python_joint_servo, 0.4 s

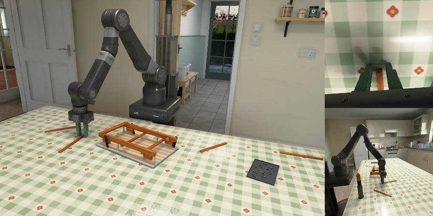R joints 14 53 88 0 39 -18, 530 -187 14, -1 0 -100, -7 100 0, 26. Torso joints 432. Base. Camera 1382 530 504, -89 -32 -31, -35 94 3
arm.servo_j([0.250, 0.929, 1.536, -0.004, 0.679, -0.320])
arm.gripper.move(0.026)
torso.move(0.432)
base.move(0.000, 0.000, 0.000)

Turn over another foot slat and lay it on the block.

arm.servo_j([0.226, 0.965, 1.413, -0.003, 0.765, -0.298])
arm.gripper.move(0.023)
